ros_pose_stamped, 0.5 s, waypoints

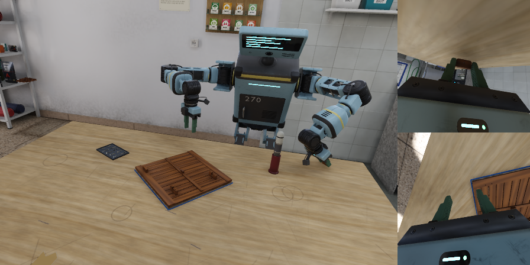R 482 -340 132, 0 0 -100, 65 76 0, 58. L 437 335 30, -42 56 -71, -80 -61 0, 35. Base. Camera 1639 -31 646, -89 -20 -41, -24 97 4
right_pose: {position: {x: 0.4824, y: -0.3395, z: 0.1316}, orientation: {x: -0.350, y: -0.937, z: 0.001, w: 0.002}}
right_gripper: {position: 0.0577}
left_pose: {position: {x: 0.4367, y: 0.3353, z: 0.0296}, orientation: {x: -0.830, y: 0.410, z: 0.339, w: 0.169}}
left_gripper: {position: 0.0354}
base: {forward: 0.0000, left: 0.0000, turn_left: 0.000}

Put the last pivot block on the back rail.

right_pose: {position: {x: 0.4814, y: -0.3397, z: 0.1304}, orientation: {x: -0.350, y: -0.937, z: 0.002, w: 0.003}}
left_pose: {position: {x: 0.4362, y: 0.3397, z: 0.0540}, orientation: {x: -0.836, y: 0.491, z: 0.209, w: 0.123}}
left_gripper: {position: 0.0267}
base: {forward: -0.0001, left: 0.0000, turn_left: 0.000}
